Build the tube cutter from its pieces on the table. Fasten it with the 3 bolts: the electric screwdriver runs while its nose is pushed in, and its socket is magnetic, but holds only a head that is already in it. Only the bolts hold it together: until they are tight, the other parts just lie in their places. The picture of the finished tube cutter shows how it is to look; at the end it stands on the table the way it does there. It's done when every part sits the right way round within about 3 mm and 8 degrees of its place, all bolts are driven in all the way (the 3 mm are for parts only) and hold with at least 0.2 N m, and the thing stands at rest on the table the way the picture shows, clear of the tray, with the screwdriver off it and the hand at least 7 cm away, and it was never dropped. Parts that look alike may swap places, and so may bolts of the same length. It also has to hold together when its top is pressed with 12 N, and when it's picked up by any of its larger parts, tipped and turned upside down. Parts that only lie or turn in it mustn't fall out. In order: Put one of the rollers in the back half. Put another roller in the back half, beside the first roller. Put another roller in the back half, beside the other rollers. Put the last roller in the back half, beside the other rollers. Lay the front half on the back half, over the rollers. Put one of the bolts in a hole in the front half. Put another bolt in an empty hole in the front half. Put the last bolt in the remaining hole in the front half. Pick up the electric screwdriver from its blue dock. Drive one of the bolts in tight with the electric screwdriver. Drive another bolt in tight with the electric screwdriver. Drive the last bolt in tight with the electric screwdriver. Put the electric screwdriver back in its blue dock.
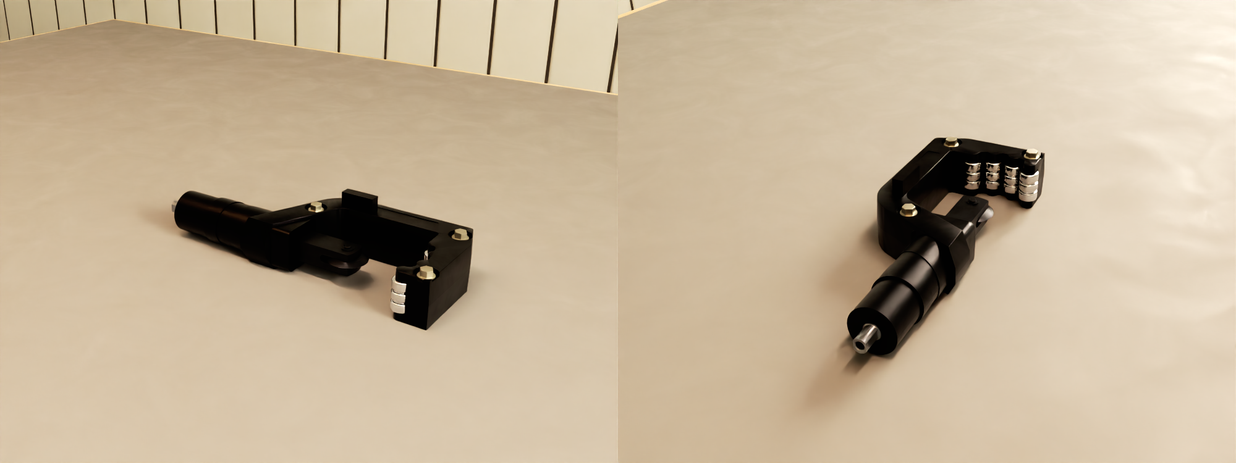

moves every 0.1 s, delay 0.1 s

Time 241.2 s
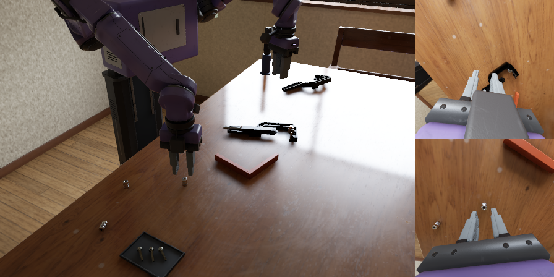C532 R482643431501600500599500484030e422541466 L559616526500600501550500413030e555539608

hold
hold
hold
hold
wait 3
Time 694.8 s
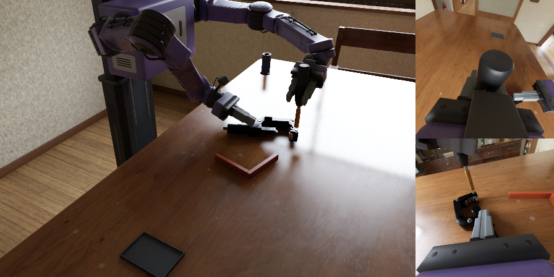C532 R535642494583535456453500411000e466563465 L561615479453542422415501552036e548582594

L502507499
L502508499
L502507499
L501507500
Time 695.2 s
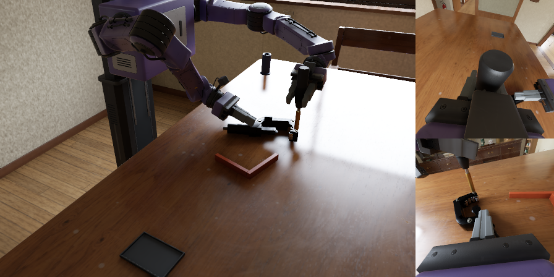C532 R535642494583535456453500411000e466563465 L561617479452542422415501552036e548583594

L501507500
L501507500
L501507499
L501508499
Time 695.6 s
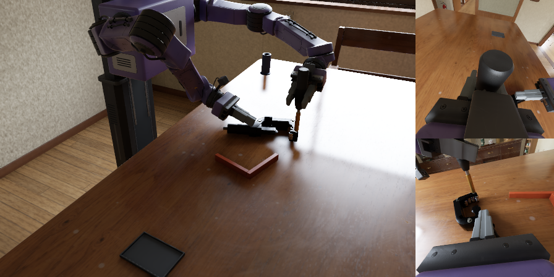C532 R535642494583535456453500411000e466563465 L561618479453541422415501552036e548584594

hold
L501507499
L501507499
L501505499
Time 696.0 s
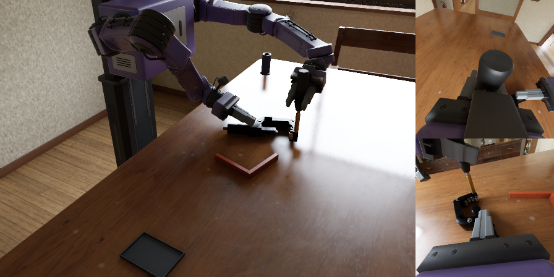C532 R535642494583535456454500411000e466563465 L561619479453541422415501552036e547585593

hold
hold
hold
L500505499
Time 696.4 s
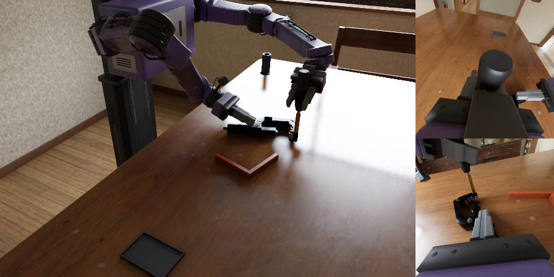C532 R535642494583535456453500411000e466563465 L561620479454541422414500551036e548585594

hold
hold
hold
hold
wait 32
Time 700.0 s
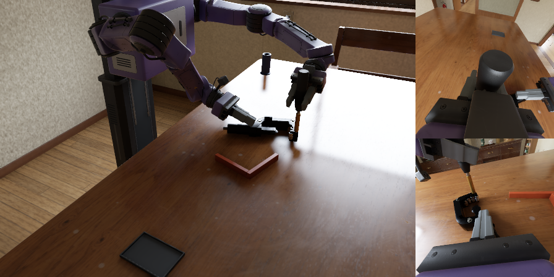C532 R535642494583535456453500411000e466563465 L561620479453542422415501552036e547585593

hold
hold
hold
hold
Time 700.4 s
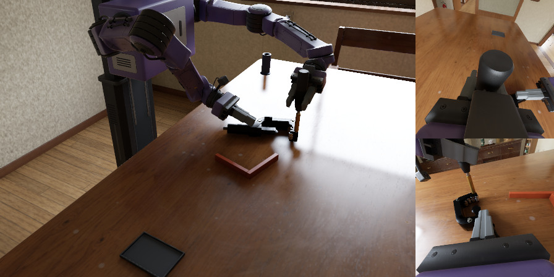C532 R535642494583535456453500411000e466563465 L561620479453542422415501552036e547585593

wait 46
L501503499
L501500499
L501495499
L501488499
L501478499
L501465500500499500500
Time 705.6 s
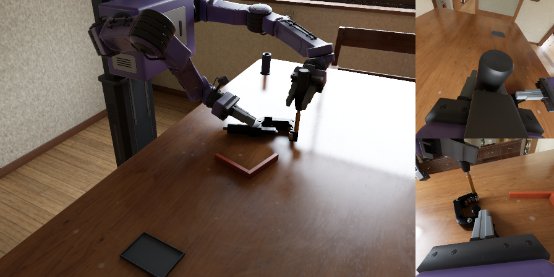C532 R535642494583535456454500411000e466563465 L561619479453542422415500552036e547584594

R497507499 L501457504500498500500
R496504500 L501454510500497500500e510476522
R495496501 L501457521500497500500
R493487502 L500464533500496500500
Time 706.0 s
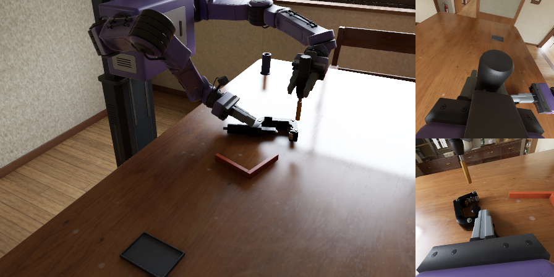C532 R534642494583535456453500411000e465562465 L561608480454542422414501551036e549578597

R493472502 L499474547500495500500
R492457503501500501530 L498482559500495500500
R495445503500500500500e470463496 L498491568500495501500
R497440503 L500496573500495501500
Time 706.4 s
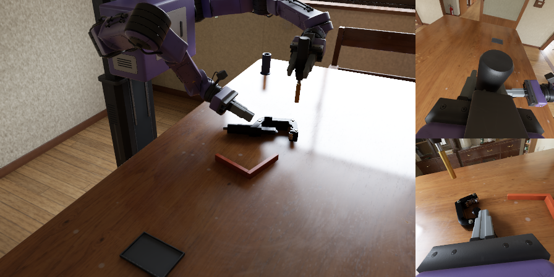C532 R533636494582537457453500412010e462557465 L562598491458542419411501546036e554571613

R500441501 L500501575500495501500
R500447501 L500502576501495500500
R500459501e473479500 L498502576501495500500
R499470501 L498502576501495500500
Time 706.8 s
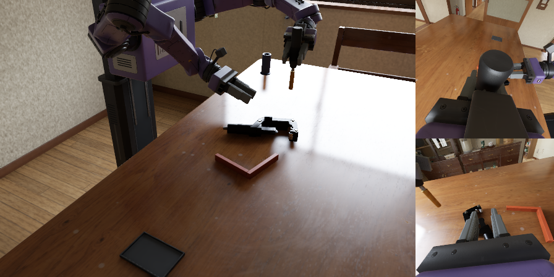C532 R532618495582537457453500411030e451545464 L562597513463541417409500541036e554568637

R500483500 L497503575500495500500
L498503575500495500500
L498503575500495500500
R500499500 L499502576500495500500
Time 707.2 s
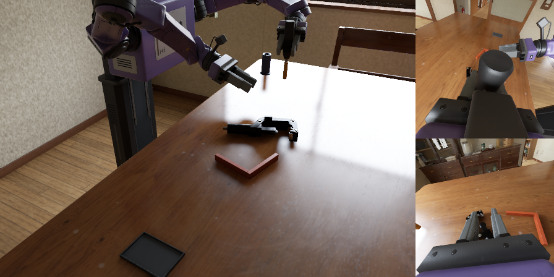C532 R532611495582537457453500411030e446542464 L562598535469541415406501535036e547570660

L499502577501495501500
L500502577501495500500
L499502576501495500500
L499503575501496500500
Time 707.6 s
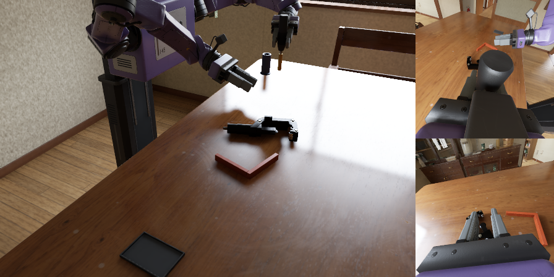C532 R532610495582537457453500411030e446542464 L562598558474541413404501529036e534576679

L499502575500496500500e445528537
L500502575500495500500
L500502576501495500500
L500502576501495501500
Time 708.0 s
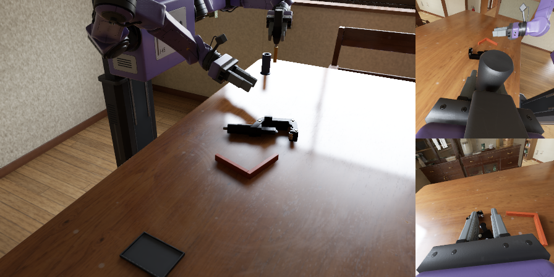C532 R532610495582537457453500411030e446542464 L561599581479541411403501524036e517585691

L500502577501495500500
L500503575501495501500
L499507568501495500500
L499511558
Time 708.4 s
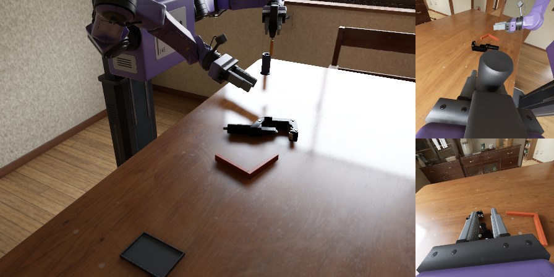C532 R532611495582537457453500411030e446542464 L562599604484542410402501517036e501592697

L499519543500498500500
L499525529
L500533516500499500500
L500538507
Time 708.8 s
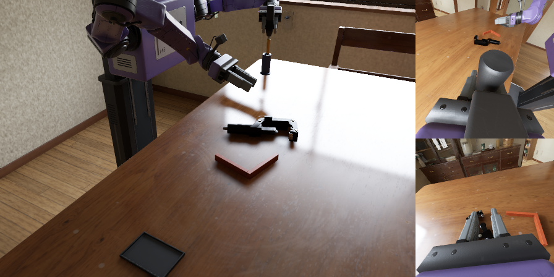C532 R532610495582537457453500412030e447542464 L561604619487541410401501514036e491595698

L500541504
L500550503
R505501502 L506501501499500501500
L505502502
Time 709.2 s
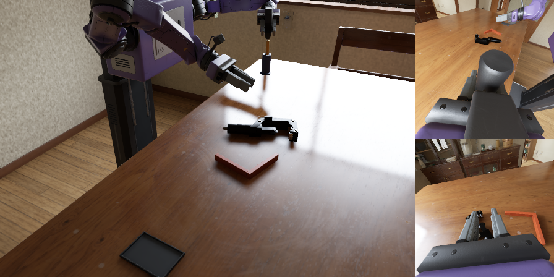C532 R531610495582537457453500412030e447542464 L561606620489541409401504513036e490596698

hold
hold
hold
hold
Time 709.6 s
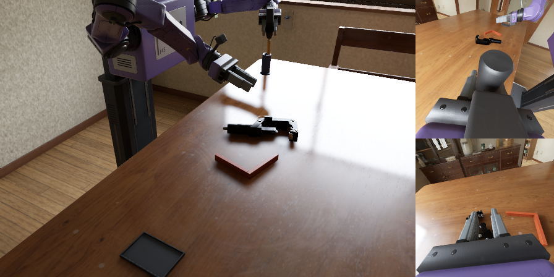C532 R532610495582537457453500412030e446542464 L562606620489540409401504513036e490596698

L501502501
L501501501
L500498501
L500495500
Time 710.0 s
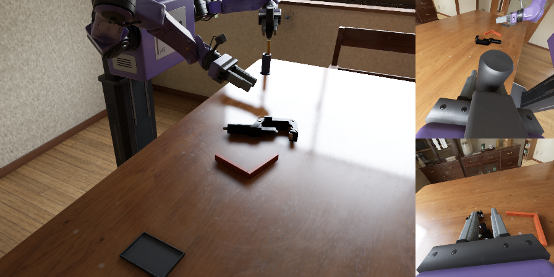C532 R532610495582537457453500412030e446542464 L562605620489540409401504513036e490596698

L500492500
L500490500
L500489500
L499491500
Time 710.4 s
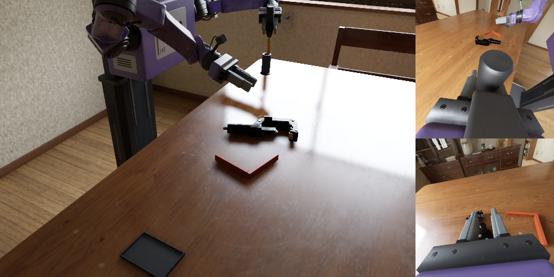C532 R532610495582537457453500412030e446542464 L562604620489540409401503513036e490596698

hold
hold
L500498500
hold
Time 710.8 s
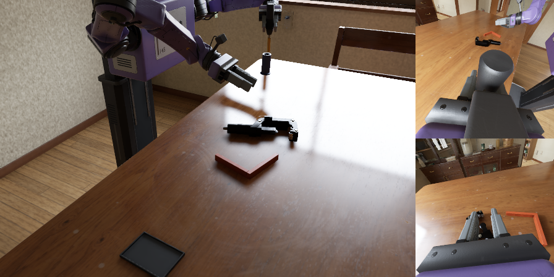C532 R532610495582537457453500412030e446542464 L562602620489540409401503513036e491595698

hold
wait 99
L499501501501499501500
L499502501501499502500
L498504502501498503500
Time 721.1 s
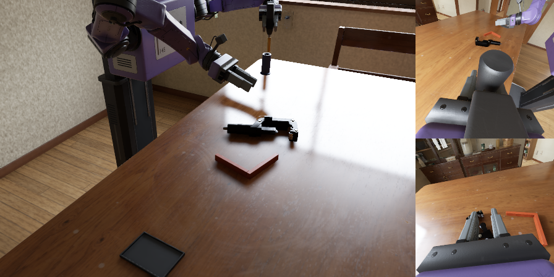C532 R532610495582537457453500412030e446542464 L562601620489540409401503513036e491595698

L499506502501499503500
L499507502501499502500
L500508501
L500507500
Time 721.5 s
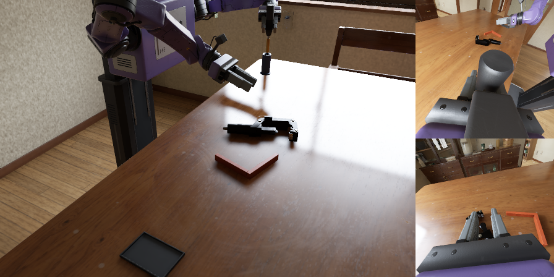C532 R532610495582537457453500412030e446542464 L562603621489541409401500512036e490595698

L500507500
L499507500
L499508501
L499508501
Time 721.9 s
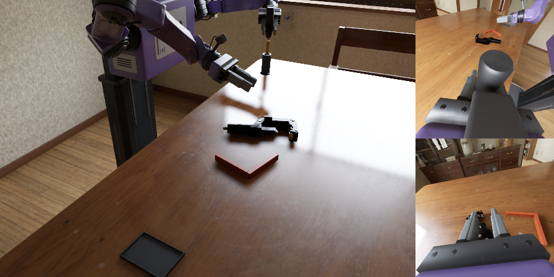C532 R532610495582537457453500412030e446542464 L562605621489541409401500512036e490595698

L499508501
L500507500
L500507500
L500507500
